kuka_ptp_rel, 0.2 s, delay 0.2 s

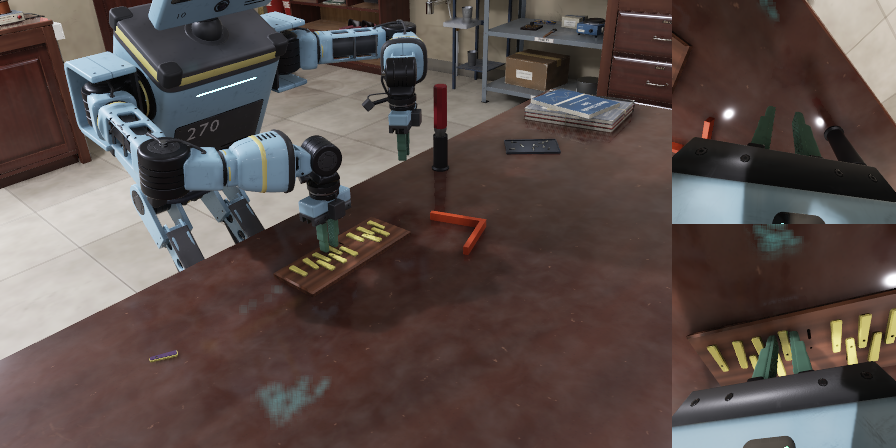R joints 112 14 -94 85 -98 83 70, 523 -28 28, 0 -1 -100, -3 100 -1, 18. L joints 114 67 -86 120 -93 89 -97, 440 318 103, 0 0 -100, -50 87 -1, 26. Torso joints 358. Base. Camera 1441 -793 731, -66 57 -48, 68 72 -8

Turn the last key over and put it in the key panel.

R: PTP_REL {A1 1.03, A2 0.28, A3 0.75, A4 0.72, A5 0.87, A6 1.09, A7 0.24}
R: GRIP(26.0)
